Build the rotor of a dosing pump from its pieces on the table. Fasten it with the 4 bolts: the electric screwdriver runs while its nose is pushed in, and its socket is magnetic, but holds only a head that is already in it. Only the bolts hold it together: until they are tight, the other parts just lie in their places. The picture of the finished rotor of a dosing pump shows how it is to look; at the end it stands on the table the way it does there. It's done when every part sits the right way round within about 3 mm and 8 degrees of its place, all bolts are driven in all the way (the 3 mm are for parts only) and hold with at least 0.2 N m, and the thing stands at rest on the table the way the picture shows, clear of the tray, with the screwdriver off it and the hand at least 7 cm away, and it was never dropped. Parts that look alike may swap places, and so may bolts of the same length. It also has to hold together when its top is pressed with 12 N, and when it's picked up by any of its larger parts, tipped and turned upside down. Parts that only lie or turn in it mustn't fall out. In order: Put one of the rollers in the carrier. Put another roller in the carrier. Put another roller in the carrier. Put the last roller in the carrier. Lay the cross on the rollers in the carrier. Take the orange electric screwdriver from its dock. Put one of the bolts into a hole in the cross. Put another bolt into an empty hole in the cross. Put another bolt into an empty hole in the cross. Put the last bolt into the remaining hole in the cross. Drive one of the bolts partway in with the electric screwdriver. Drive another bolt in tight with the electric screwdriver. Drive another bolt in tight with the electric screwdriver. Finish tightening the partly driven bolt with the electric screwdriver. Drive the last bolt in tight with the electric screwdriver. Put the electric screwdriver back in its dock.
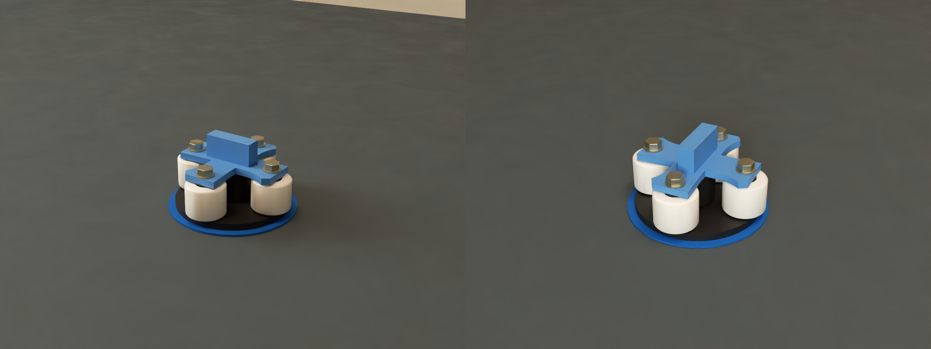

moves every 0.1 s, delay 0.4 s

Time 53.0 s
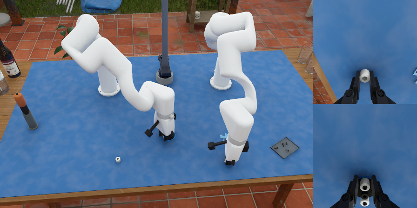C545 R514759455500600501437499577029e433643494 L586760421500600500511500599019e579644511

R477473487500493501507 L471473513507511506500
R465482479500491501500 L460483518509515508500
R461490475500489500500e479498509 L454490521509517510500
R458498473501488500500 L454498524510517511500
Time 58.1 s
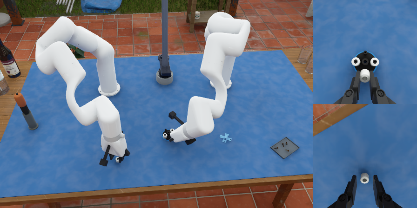C545 R461756421500600500406500535036e405649498 L526756452463582543577501564019e576646510

R500506500 L498500501498500499500
R500506500500500499464 L498500502496500497500
L498499502493500494500
L498500503490500491500
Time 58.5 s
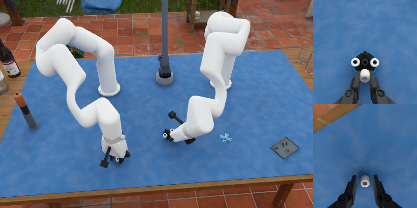C545 R461758421500600500406500535036e404650497 L526756452463582543577501564019e576646510

R500500500 L498500503488501490500
L497500503487501489500
L498500503487500489500
L498500503487500489500
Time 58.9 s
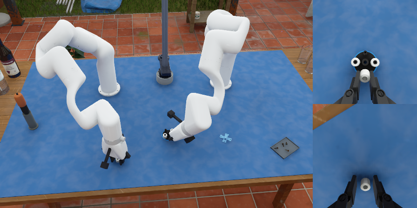C545 R461760421501600500406500535034e404651496 L526756452469588536577501564019e574643515

L498501503488500491500
L498502502489500491500e490496517
L498502502490500492500
L499503502491500493500
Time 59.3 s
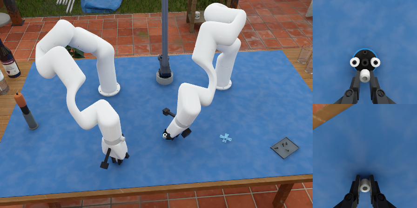C545 R461760421501600500406500535020e404651496 L525756453483597519577501564019e572638523

L499504501494500495500
L500506501497500497500
L500506501
L500505501
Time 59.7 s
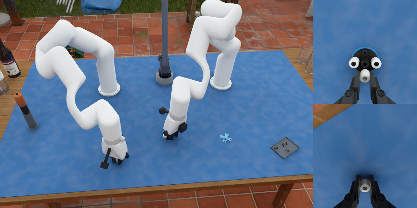C545 R461760421501600500406500535020e404651496 L525757454496600503577501564019e568637529

L500504501
hold
hold
hold
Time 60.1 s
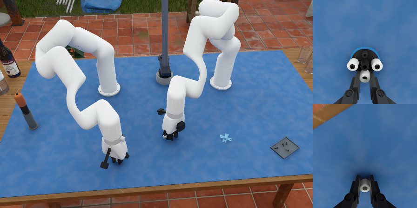C545 R461760421501600500406500535020e404651496 L525758454499600499577501564019e567637530

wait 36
L500500501500500500515
L500500501500500500509
hold
hold
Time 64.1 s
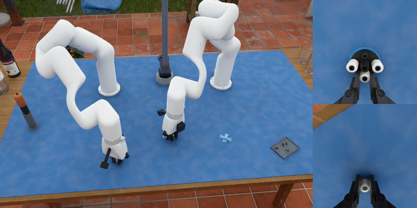C545 R461760421501600500406500535020e404651496 L525759454499600499577501564019e567638529

R500498500 L500498499
R499494500 L500494499
R499487501 L500486499
R500478502500501500500 L500476499
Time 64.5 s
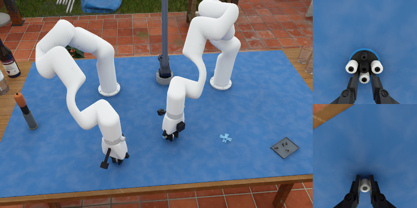C545 R461760421501600500406500535020e404651496 L525759454499600499577501564028e567638529

R503471508499504500500e505480519 L504470499500496500500
R504469519496512500500 L515470500500486500500
R508473533494519499500 L526477500501477500495
R510481543493524499500 L532488500501471500500
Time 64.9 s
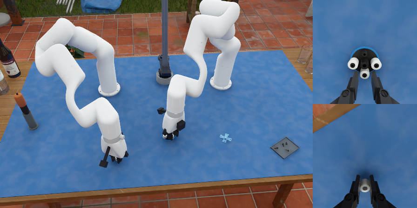C545 R461755422501600500407501536020e404648499 L525754454499600499577501564029e569636531

R511489549493527498500 L533496500501470500500
R510495550493527497500 L534501502501470500500
R510498549493528496500 L534499500500470500500
R513499549493529495500e493495539 L535501501500469500500
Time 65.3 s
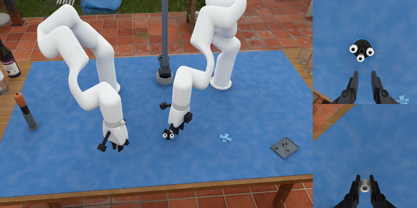C545 R464744434500600491418505557020e409635515 L533744453499600499556502583026e576631536

R517499545492529494500 L535501501500469500500
R520497537491528493500 L534500501500470500500
R523498532491528492500 L533500501501470500500
R525499526492528491500 L533501501501470500500
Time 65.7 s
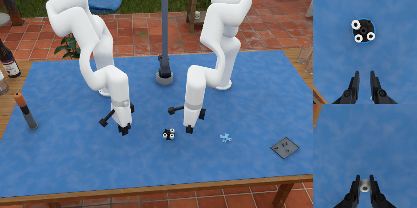C545 R468743454500598481448516584020e414627534 L548744454500600499515501599024e582628538

R530501523492528490500 L535501500500469500500
R532501515491528490500 L534500500500470500500
R534502509491527489500 L533499501500470500500
R538502503491527488500 L534499501500469500500
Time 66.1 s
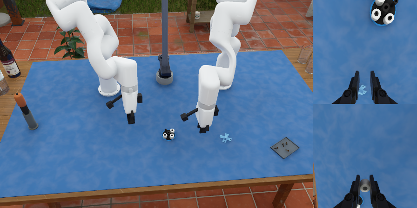C545 R477742468500595469487531594020e413627543 L562745455500600500472500596024e587627540

R540504500492526486500 L534501500500470500500
R544505498491526485500 L534505501501470500500e502500500
R541507496491526485500 L529511501501474500500
R541509494492524485500 L520519501500481500500
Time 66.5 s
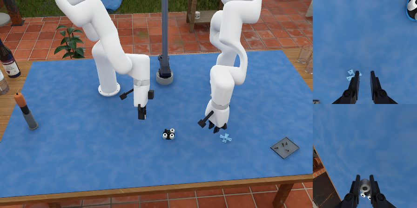C545 R491743472499590457529541586020e426624542 L576744455500600499434501575024e592625541

R534515492493521487500 L514523501500488499500
R524520491495514491500 L505519500500495499500
R512522493497507495500 L502512499
R504517494 L500505499
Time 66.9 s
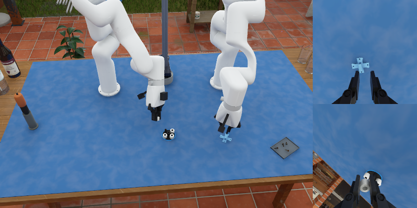C545 R509746471500585447566540564020e444624537 L588749455500600500411500545024e591626540

R500510496 L500502500500500500500
R499504497
R499501499
hold
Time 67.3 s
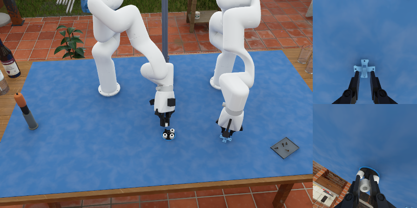C545 R516754468500582443577537552020e458627532 L590755455501600500409500541024e586628536

hold
hold
R500500500500501500500
hold
hold
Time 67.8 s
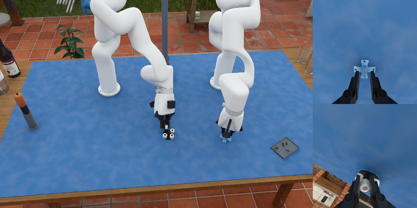C545 R515755468500582443577537552020e459627532 L589755455500600500409500540024e586628536

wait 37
L500501500
L500503500
R500501499499500499500 L500505499
R500502499 L500505499
L500505499
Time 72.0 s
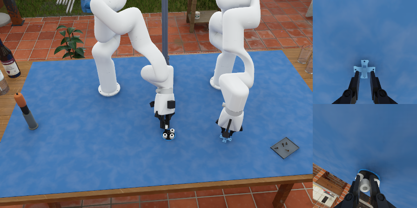C545 R515755468499582443577537552020e459627532 L589755455500600500409500541024e586628536

R500501499 L501506500
L500506500
L500506500
R500500498501500500500 L500505500500500500476
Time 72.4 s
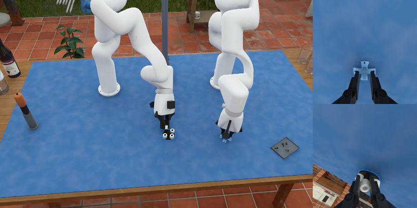C545 R515756467500581442578537551020e460628532 L589756455500600500409500541024e585629534

R500500498503500500500 L500503500
R500500497506500500500
R500500497511500500500
R500500497515500500500
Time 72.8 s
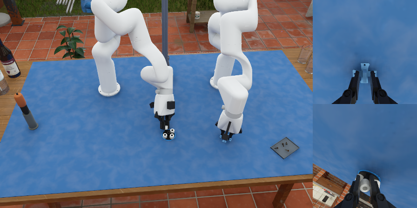C545 R515756467500582442578537552020e460628531 L589759455500600500409500541024e583630532

R500499496516500499500
R500499496516500499500
R499500496516501499500
R499501496516501499500
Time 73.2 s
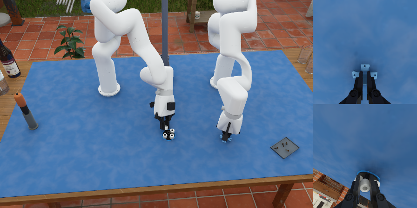C545 R515756467499588452577531556020e458628530 L589759455500600500409500540007e583630532

R499502496515500499500
R499503497513500499500
R499505498512500500500
R500505498510500500500
